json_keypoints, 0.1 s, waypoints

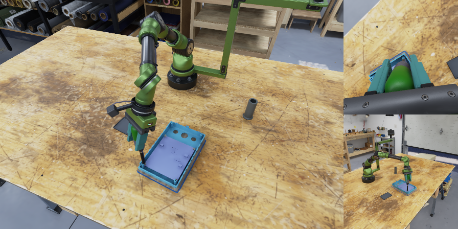R 592 43 943, 29 -16 -94, -50 -87 0, 37. Camera 924 304 1481, -65 -26 -72, -36 93 -2
{"arm": {"points": [557.9, 62.1, 1056.6, 606.6, 67.3, 943.5, 578.1, 18.1, 943.2]}}

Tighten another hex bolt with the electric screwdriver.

{"arm": {"points": [559.6, 61.6, 1048.7, 605.7, 62.8, 935.4, 581.8, 21.7, 935.2]}}
